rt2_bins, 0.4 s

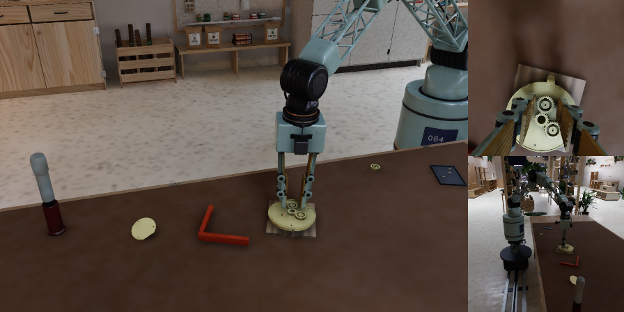R 860 -509 59, 0 -1 -100, -22 98 -1, 38. Base. Camera 1828 -429 736, -84 -21 -49, -24 97 0

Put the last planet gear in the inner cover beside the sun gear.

0 98 149 142 129 131 148 192 128 128 128
